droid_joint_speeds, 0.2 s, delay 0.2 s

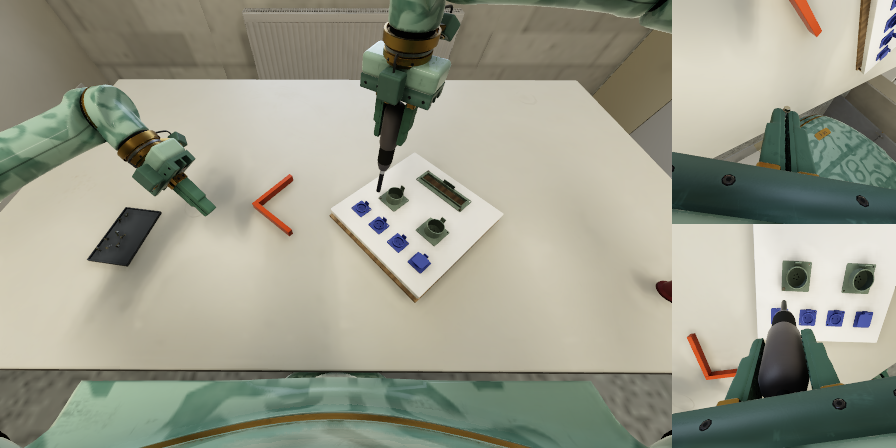R joints 120 23 -103 88 -105 103 -114, 534 -96 235, 0 -1 -100, -57 -82 1, 34. L joints 76 57 -71 88 -94 112 -20, 450 253 126, -41 -60 -69, -3 -75 66, 2. Torso joints 252. Base. Head 0 58. Camera 172 0 512, 53 0 -85, 0 -100 0

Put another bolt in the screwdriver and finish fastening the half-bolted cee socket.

[0.09, -0.29, 0.21, 0.17, 0.09, 0.08, 0.46, 1.00, -0.23, -0.26, 0.14, -0.06, 0.33, -0.11, -1.54, 1.00, 0.000, 0.000, 0.000, 0.00, 0.00, 0.00]
